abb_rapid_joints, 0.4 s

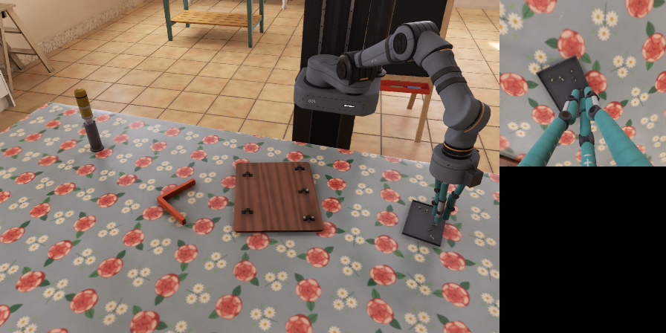R joints -45 10 49 74 -13 64 7, 549 396 46, 2 8 -100, -15 99 8, 14. Torso joints 653. Base. Camera 1396 147 766, -76 -25 -60, -31 95 -1
MoveAbsJ [-45.0,10.2,48.6,73.5,-12.7,63.6,7.0], vmax, fine, tool0;
g_MoveTo 14.5;
Set_torso [652.7];
Set_base [0.0,0.0,0.0];

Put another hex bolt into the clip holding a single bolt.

MoveAbsJ [-46.7,12.1,51.0,73.8,-11.3,60.4,7.7], vmax, fine, tool0;
Set_base [0.0,-0.1,0.0];
